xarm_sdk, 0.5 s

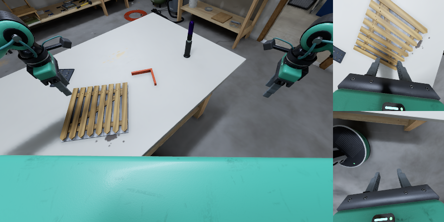R 461 -390 202, 0 -1 -100, 86 -50 0, 50. L 460 391 205, 0 0 -100, -87 -50 0, 50. Base. Camera 123 1 589, 52 0 -85, 1 -100 0
right.set_servo_cartesian([461.2, -390.3, 201.7, 179.9, 0.6, 59.8])
right.set_gripper_position(389)
left.set_servo_cartesian([459.6, 391.1, 204.6, -179.9, 0.0, -60.2])
left.set_gripper_position(385)
base.move(0.0, 0.0, 0.0)

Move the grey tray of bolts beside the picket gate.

right.set_servo_cartesian([461.3, -391.5, 201.1, 179.8, 0.6, 59.8])
left.set_servo_cartesian([459.5, 389.9, 205.0, -179.8, -0.1, -60.2])
base.move(43.5, -32.6, -12.0)
